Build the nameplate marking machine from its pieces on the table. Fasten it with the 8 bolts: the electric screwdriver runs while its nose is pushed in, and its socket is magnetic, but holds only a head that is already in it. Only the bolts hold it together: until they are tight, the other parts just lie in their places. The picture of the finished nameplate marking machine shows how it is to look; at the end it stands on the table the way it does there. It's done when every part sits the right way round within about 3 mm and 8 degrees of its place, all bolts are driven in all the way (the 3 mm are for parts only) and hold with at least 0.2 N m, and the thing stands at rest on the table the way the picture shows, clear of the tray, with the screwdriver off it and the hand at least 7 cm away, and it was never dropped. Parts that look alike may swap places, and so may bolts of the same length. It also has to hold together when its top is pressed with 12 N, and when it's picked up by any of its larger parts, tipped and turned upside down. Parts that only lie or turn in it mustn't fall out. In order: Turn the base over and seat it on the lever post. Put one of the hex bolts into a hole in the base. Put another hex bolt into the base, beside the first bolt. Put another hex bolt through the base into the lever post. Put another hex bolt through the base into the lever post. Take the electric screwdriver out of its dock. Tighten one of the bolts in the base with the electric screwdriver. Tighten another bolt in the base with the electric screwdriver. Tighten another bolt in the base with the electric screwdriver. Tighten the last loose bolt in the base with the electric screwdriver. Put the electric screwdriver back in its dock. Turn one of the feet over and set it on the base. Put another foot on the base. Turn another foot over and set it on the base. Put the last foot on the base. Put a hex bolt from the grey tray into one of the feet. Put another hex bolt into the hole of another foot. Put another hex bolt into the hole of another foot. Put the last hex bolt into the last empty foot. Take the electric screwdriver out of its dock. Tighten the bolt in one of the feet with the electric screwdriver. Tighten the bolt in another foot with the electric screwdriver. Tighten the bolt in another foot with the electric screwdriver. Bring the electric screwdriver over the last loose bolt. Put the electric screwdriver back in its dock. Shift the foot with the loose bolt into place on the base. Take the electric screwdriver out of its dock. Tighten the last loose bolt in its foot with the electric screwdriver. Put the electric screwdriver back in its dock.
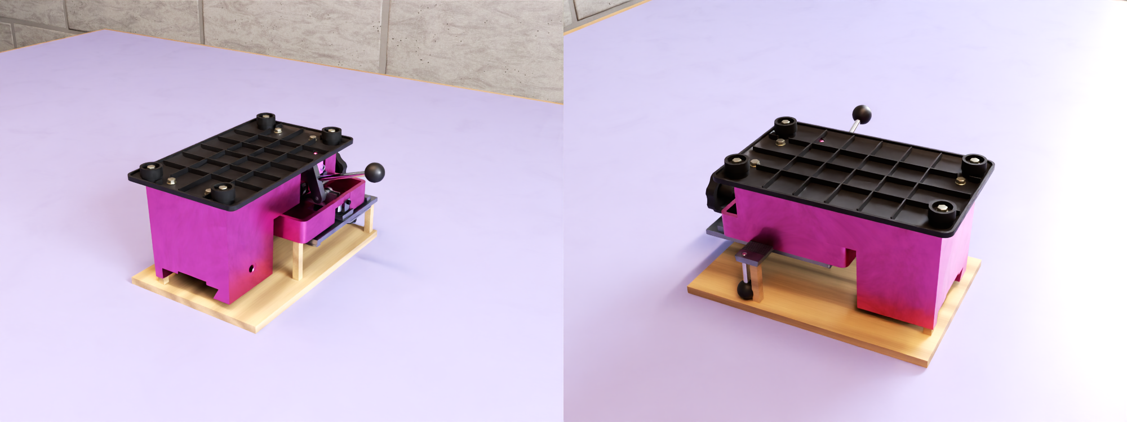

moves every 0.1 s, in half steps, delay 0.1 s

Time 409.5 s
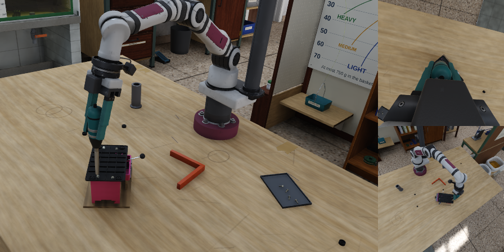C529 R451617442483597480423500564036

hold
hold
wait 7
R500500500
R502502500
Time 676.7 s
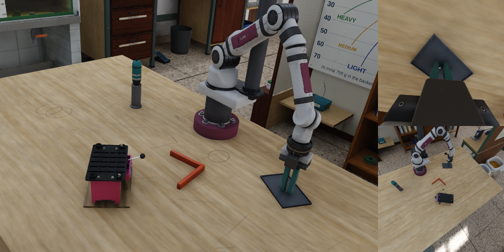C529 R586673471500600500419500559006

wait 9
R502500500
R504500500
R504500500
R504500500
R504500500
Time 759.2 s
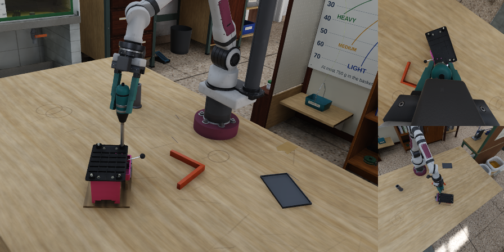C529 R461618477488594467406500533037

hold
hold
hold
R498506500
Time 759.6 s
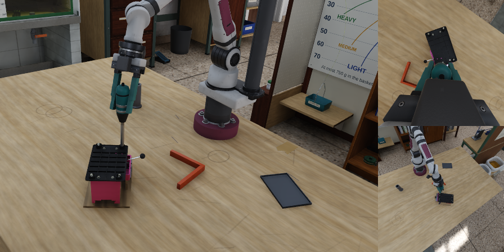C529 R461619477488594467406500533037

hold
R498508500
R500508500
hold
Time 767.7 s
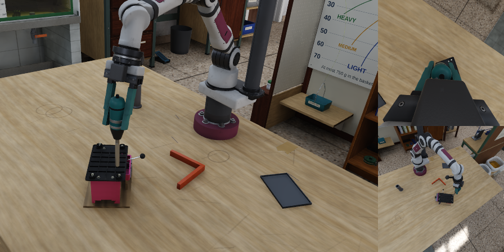C529 R464611440488594467406500534037

R500510494
hold
hold
hold
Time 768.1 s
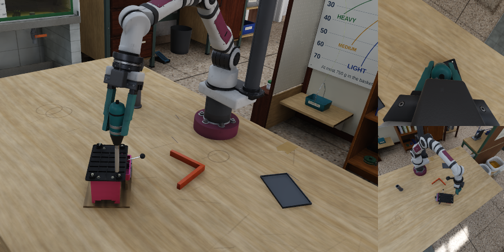C529 R464613439488594467406500534037

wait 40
R502502504
R502508506
R502508506
R502506506
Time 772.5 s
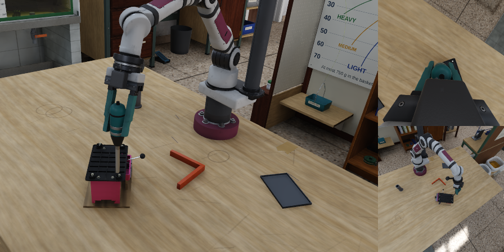C529 R464614440488594467406500534037

R502506506
R502506506
R502504506
R502502504
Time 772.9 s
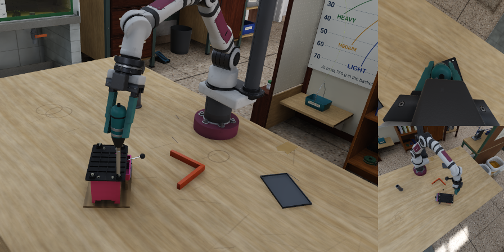C529 R464616441488593467406500534037

R502502502
hold
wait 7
R500500500
R500502500
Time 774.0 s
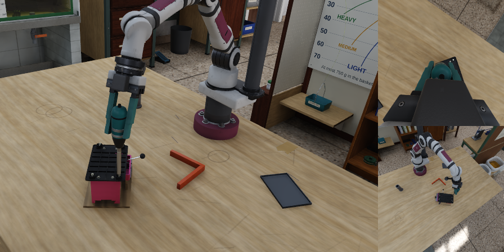C529 R465616441488594467406500534037

R500504500
hold
R500502500
hold
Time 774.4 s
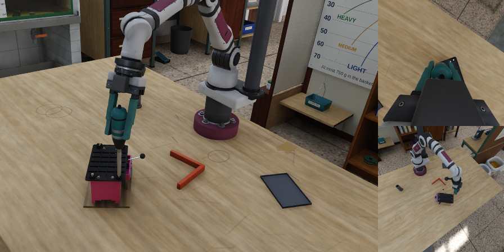C529 R465617441488594467406500534037

hold
hold
R500504500
hold
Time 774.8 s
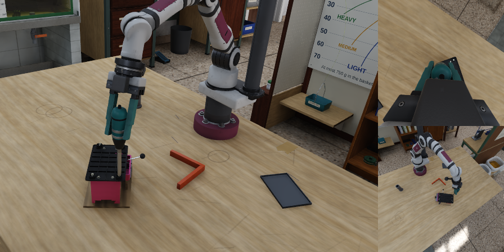C529 R465617441488594467406500534037

R498506500
hold
R498506500
R498508500
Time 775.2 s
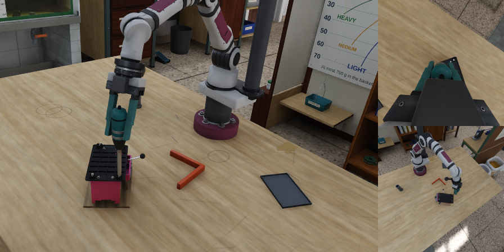C529 R465617441489594467406501533037

R498508500
R498508500
R498510500
hold
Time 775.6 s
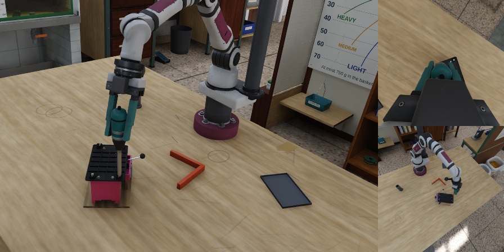C529 R465618441489594467406501534037

R498510500
hold
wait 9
R496506500
R496500500
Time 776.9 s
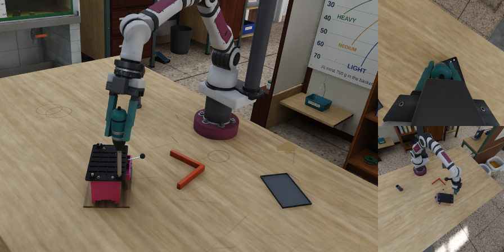C529 R465618441489594467406501533037

R496496500
R496496500
hold
R498500500
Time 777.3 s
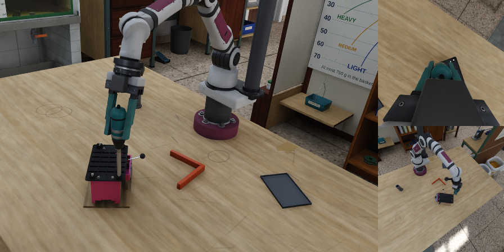C529 R464617441489594467406501534037

hold
R500498500
R500500500
hold
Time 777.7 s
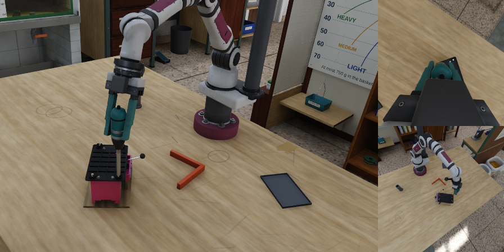C529 R464617441488594467406500534037

R498502500
R498504500
R498508498
R500510498
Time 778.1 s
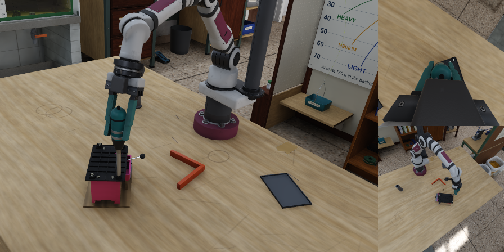C529 R464618441489594467406501534037

R500508500
R500508500
R498508500
hold
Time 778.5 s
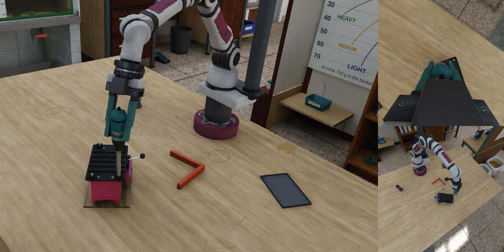C529 R464618441488594467406500534037

hold
hold
hold
hold
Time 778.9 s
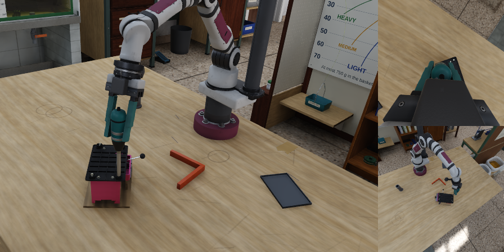C529 R464618441489594467406500533037

hold
hold
hold
hold
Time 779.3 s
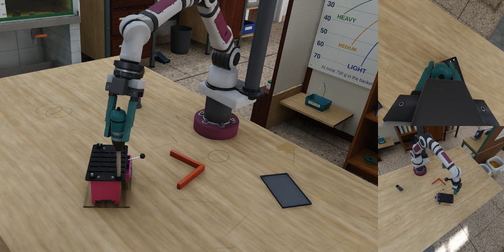C529 R464619441489594467406500533037

hold
R498508498
hold
R498508500
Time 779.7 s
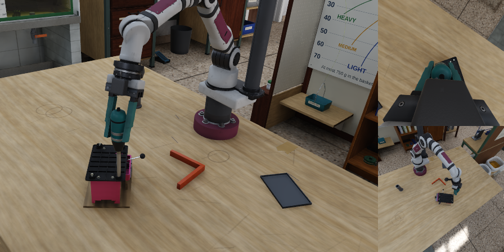C529 R464619441489594467406500534037

R498508500
hold
R500508500
hold
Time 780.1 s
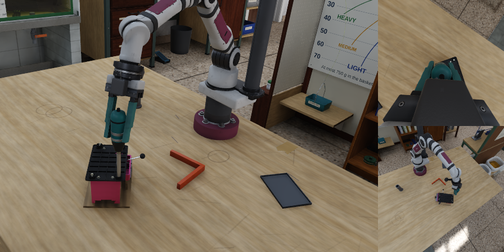C529 R464619441489594467406501533037

hold
hold
hold
hold
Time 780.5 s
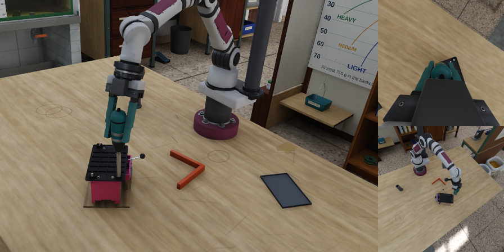C529 R464619441488594467406500534037

hold
hold
hold
hold
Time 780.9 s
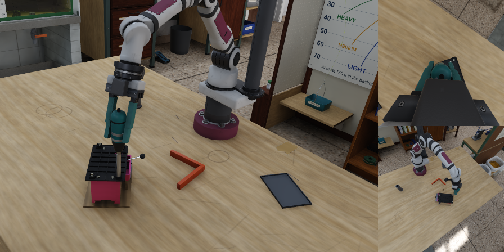C529 R464619441488594467406500534037

hold
hold
hold
hold
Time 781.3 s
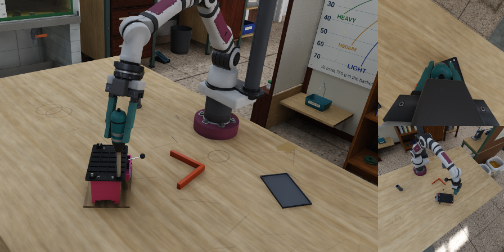C529 R464619441489594467406500533037

hold
hold
hold
hold
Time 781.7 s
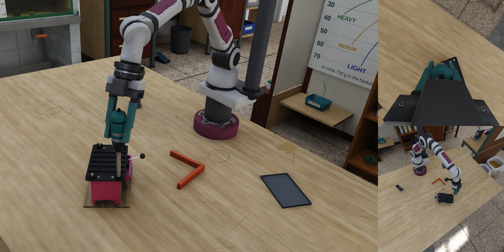C529 R464619441488594467406500534037

hold
hold
hold
hold
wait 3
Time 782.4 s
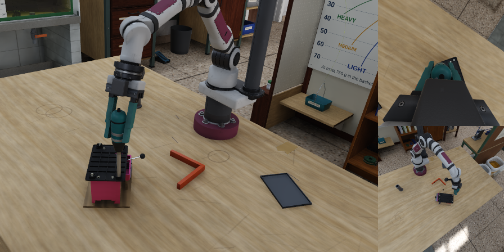C529 R464619441488594467406500534037

R498502500
R498490500
R490476498
R472460496
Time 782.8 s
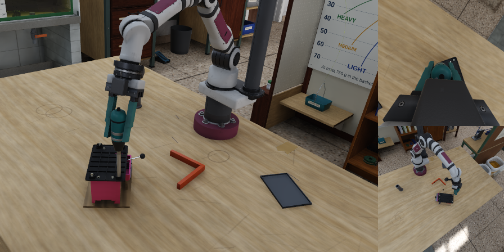C529 R464619441489594467406500533037

R452458494
R438472491
R438486491
R450498493
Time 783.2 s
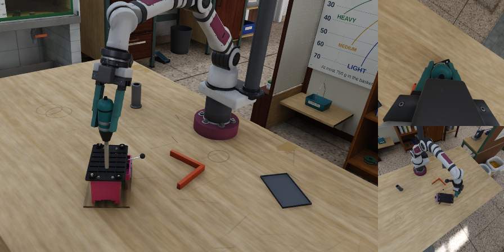C529 R455611440489594467406500533037

R468504496
R484508498
R494506498
R498502500
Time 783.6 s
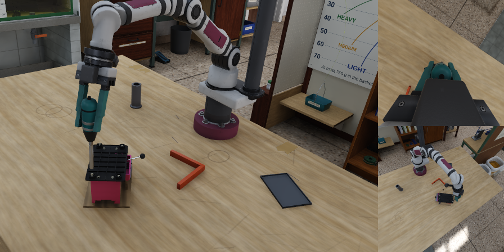C529 R448612439488594467406500533037

hold
hold
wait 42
R500502502
R500508502
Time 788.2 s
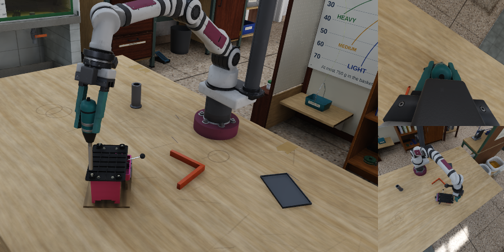C529 R447613439488594467406500533037

R500508502
R502506504
R502506504
R502506502
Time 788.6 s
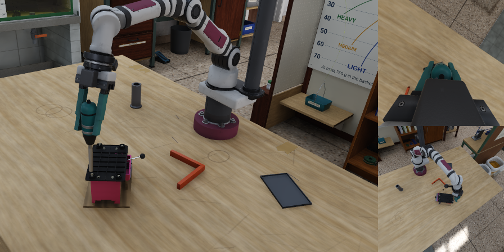C529 R448615440488594467406500533037

R500504502
R500502502
R500502502
hold
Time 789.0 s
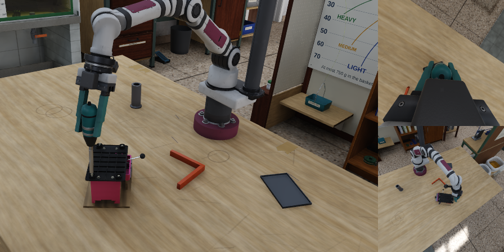C529 R448616440488594467406500533037

hold
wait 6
R500500500
R502502500
R502504502
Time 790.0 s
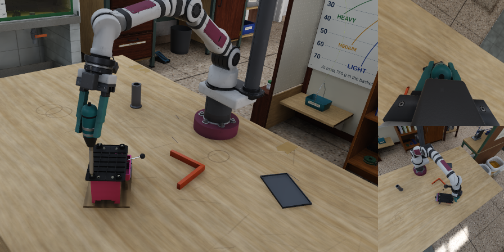C529 R448616440488594467406500533037

R500502502
hold
R500502500
hold
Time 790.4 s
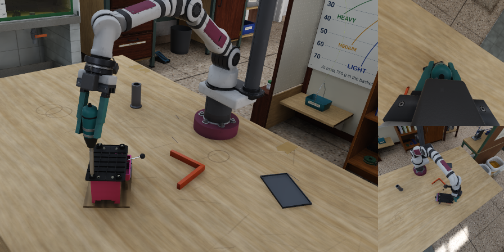C529 R448617440488594467406500533037

hold
R500504500
hold
R502506500
hold
R500506500
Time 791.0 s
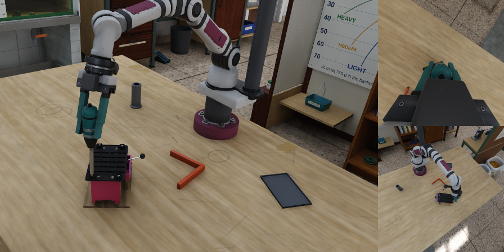C529 R448617440488593467406500534037

R500506500
R500508500
R500510500
R498510500
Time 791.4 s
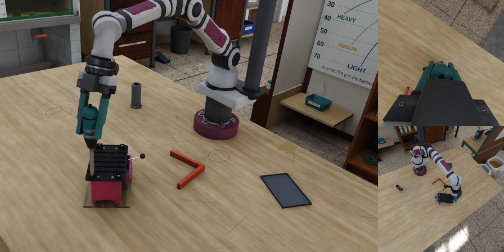C529 R448618440488593466406500533037

R498510500
hold
R500510500
hold
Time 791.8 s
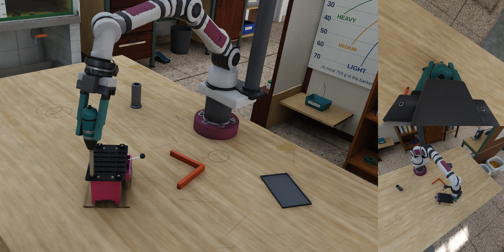C529 R448618440488593466406500533037

hold
hold
hold
hold
